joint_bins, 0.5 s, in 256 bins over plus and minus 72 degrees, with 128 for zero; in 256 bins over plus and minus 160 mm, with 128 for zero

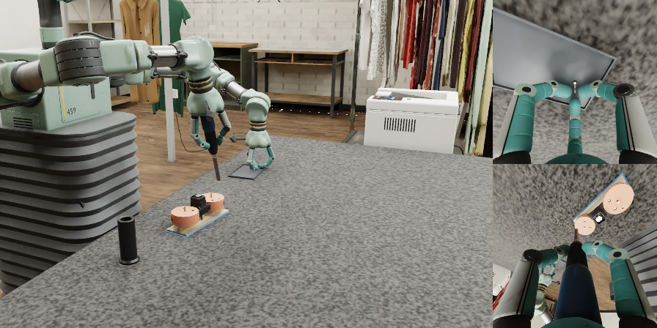R joints 104 18 -97 89 -96 84 39, 517 22 233, 2 30 -95, -99 -10 -5, 22, tips 0 -16 146, 19 10 146, -16 10 146. L joints 83 69 -106 86 -114 79 137, 452 504 3, 0 0 -100, -79 61 0, 12, tips 0 14 133, 12 -7 132, -12 -7 132. Torso joints 313. Base. Camera 1097 -1095 555, -38 88 -30, 92 40 0

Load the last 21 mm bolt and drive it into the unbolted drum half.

128 128 128 128 128 128 128 13 128 128 128 128 128 128 128 128 128 128 128 128 128 128 129 128 6 128 124 128 125 130 128 132 130 128 128 128 128 128
